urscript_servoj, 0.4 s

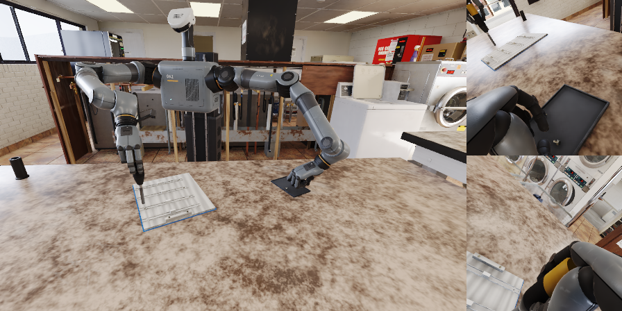R joints 83 40 -82 80 -106 44 -149, 611 65 933, 2 4 -100, 83 56 4, 27, tips 17 27 123, 26 70 124, 6 70 124, -14 42 56. L joints 28 90 -69 60 149 -78 -108, 305 601 783, -25 -5 -97, -36 93 4, 2, tips 17 -33 108, 25 -59 109, 6 -44 75, -13 -40 67. Torso joints 642. Base. Camera 1150 526 1245, -90 -23 -38, -26 97 2
servoj([1.4530, 0.6959, -1.4310, 1.3921, -1.8473, 0.7662, -2.5977]) # right
rq_move(184) # right
set_thumb([0.017, 0.027, 0.123]) # right
set_index([0.026, 0.070, 0.124]) # right
set_middle([0.006, 0.070, 0.124]) # right
set_ring([-0.014, 0.042, 0.056]) # right
servoj([0.4833, 1.5776, -1.1962, 1.0489, 2.5991, -1.3700, -1.8925]) # left
rq_move(251) # left
set_thumb([0.017, -0.033, 0.108]) # left
set_index([0.025, -0.059, 0.109]) # left
set_middle([0.006, -0.044, 0.075]) # left
set_ring([-0.013, -0.040, 0.067]) # left
set_torso([0.642])
set_base([0.000, 0.000, 0.0000])

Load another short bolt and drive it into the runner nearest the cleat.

servoj([1.4547, 0.6984, -1.4303, 1.3959, -1.8476, 0.7677, -2.5957]) # right
rq_move(225) # right
set_thumb([0.022, 0.061, 0.109]) # right
set_index([0.026, 0.054, 0.120]) # right
set_middle([0.005, 0.054, 0.118]) # right
set_ring([-0.013, 0.042, 0.056]) # right
servoj([0.5058, 1.5284, -1.1959, 1.0558, 2.4515, -1.4374, -2.0273]) # left
